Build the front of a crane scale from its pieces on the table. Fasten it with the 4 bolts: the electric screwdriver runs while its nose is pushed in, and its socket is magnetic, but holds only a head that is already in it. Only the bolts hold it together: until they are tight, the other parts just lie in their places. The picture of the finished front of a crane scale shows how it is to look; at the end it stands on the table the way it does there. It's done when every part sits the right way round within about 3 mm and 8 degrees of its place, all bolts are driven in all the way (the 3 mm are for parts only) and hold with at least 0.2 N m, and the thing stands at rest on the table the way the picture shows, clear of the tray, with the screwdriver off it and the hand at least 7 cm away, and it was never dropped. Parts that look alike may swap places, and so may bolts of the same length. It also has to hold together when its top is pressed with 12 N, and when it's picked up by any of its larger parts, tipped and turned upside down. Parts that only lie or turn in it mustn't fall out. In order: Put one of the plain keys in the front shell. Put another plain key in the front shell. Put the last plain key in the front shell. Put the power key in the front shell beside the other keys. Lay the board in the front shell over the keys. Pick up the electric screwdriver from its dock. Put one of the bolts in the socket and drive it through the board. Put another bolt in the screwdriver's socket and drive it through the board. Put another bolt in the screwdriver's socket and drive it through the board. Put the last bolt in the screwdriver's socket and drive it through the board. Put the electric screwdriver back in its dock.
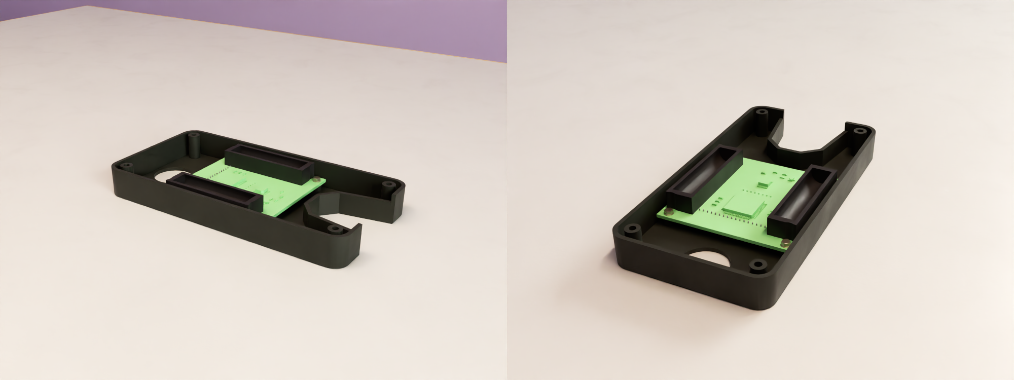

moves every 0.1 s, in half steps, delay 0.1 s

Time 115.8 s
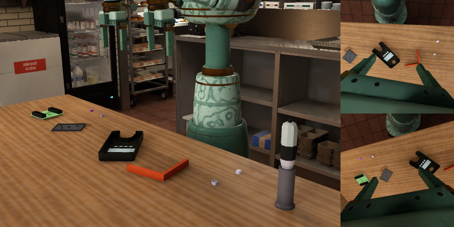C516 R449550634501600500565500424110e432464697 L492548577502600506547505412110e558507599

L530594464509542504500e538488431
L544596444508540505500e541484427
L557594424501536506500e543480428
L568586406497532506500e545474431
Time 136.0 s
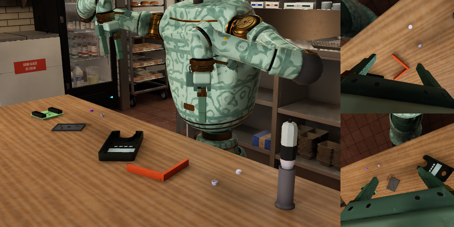C516 R446560642515598513554503416107e413521701 L522587537500600500494500400110e592552531

R475576559520528491500
R474572557514526496463
R474562550509524504500
R474560543503522510482
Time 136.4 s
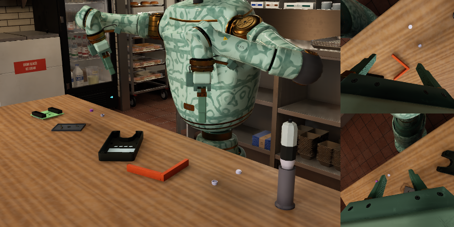C516 R440577654528593523535512407046e413530713 L522587537500600500494500400110e592552531

R470564543498524515500
R465572551493528523500
R464580554485530530500
R465582551482530532500
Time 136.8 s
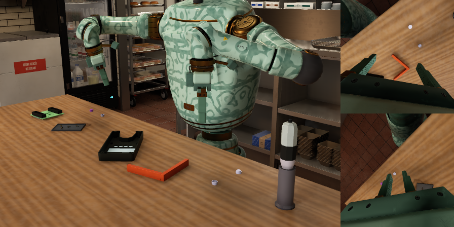C516 R434591664522596517516514402028e417536727 L522587537500600500494500400110e592552531

R472580542481526530500
R478576529482520525500
R488572514489510513500
R495564503494504506500
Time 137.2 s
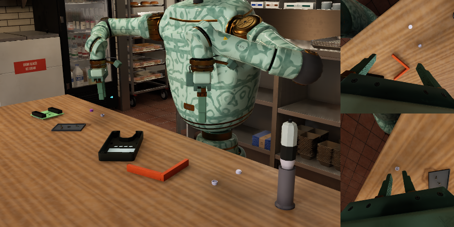C516 R428609673503600502495502400028e427540743 L522586537500600500494500400110e592552531

R499554498
R500538500
R501518502
hold
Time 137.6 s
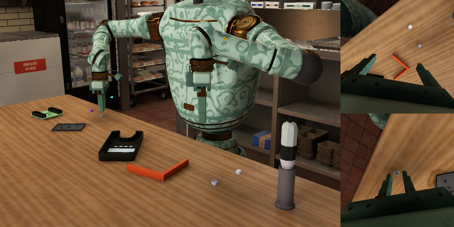C516 R427620674501600500493500400028e427543742 L522587537500600500494500400110e592552531

hold
R500500500
hold
hold
hold
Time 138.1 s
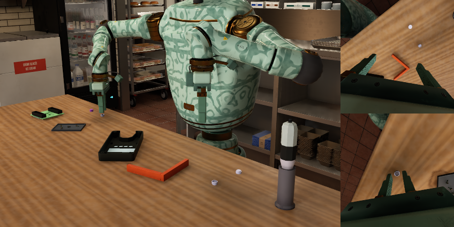C516 R427621674501600499493500400028e427543742 L522587537500600500494500400110e592552531

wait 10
R500500500
R499512503
R498522504
R498524504
R499518503
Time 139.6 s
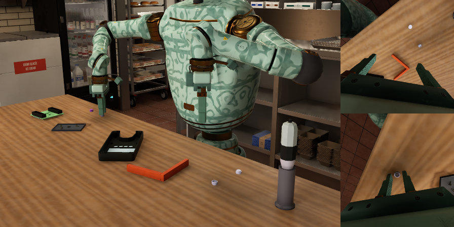C516 R427624674501600500493500400028e427544742 L522587537500600500494500400110e592552531

R501510502
hold
hold
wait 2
R500498500500500500472
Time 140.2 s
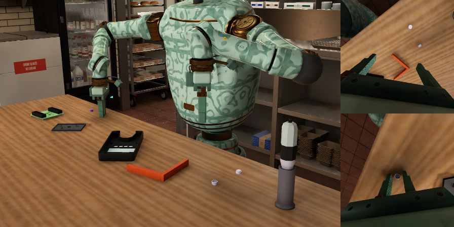C516 R427626674501600500493500400028e426545741 L522587537500600500494500400110e592552531

hold
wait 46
R500498500
R500484500
R499464498
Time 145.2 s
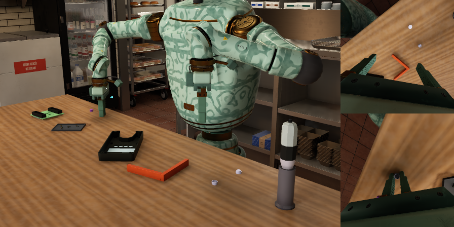C516 R426626674501600500493500400015e426545741 L522587537500600500494500400110e592552531

R500438493
R504424484
R517438455
R528462425
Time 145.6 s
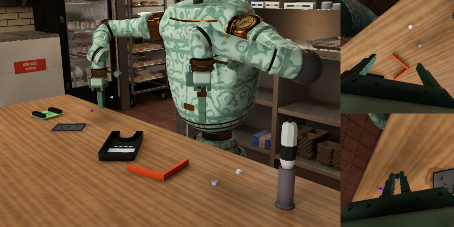C516 R427615672501600499493499400015e427542743 L522586537500600500494500400110e592552531

R534484408e443514399
R537498406
R536500407500500500500
R535496405
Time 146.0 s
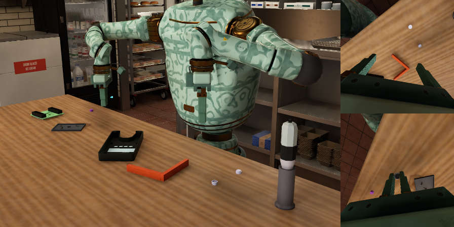C516 R433610655501600500493500400015e416544724 L522587537500600500494500400110e591553530

R533498403
R533500403
R533502403
R531502403
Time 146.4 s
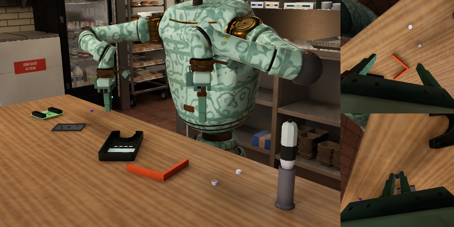C516 R440610634501600501493501400015e411547699 L522587537500600500494500400110e591553530

R528500402
R526498403
R527498405
R530500406
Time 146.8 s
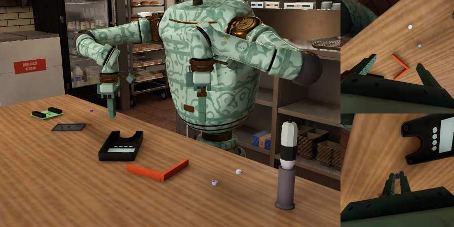C516 R447610614501600501493501400015e414549677 L522587537500600500494500400110e591553530

R532500404
R532504404
R530518413e548518425
R522534431
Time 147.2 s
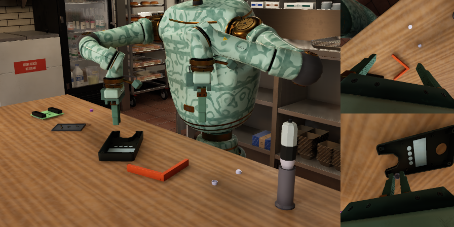C516 R453610596501600501493501400015e422549657 L522587537500600500494500400110e591553530

R512546461
R502554485
R500546496498500501500
R502534499
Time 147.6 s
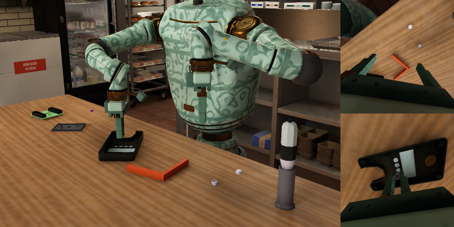C516 R457619583501600501493501400015e429555649 L522587537500600500494500400110e591552530

R500518500
hold
hold
R501498502
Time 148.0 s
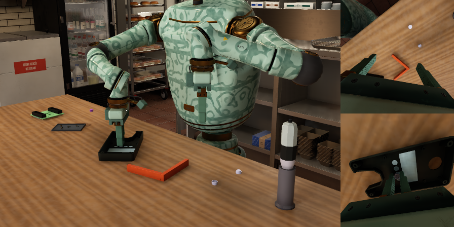C516 R457624583501600500493500400015e430558648 L522587537500600500494500400110e592552530

hold
hold
hold
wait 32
R501500502507500500500
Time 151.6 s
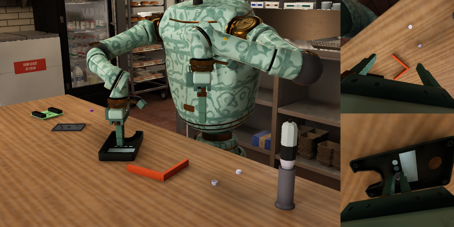C516 R457624583501600500493500400015e430557648 L522587537500600500494500400110e592552530

R501500502513500499500
R501502502518500499500
R501504502518502499500
R501504502512502500500
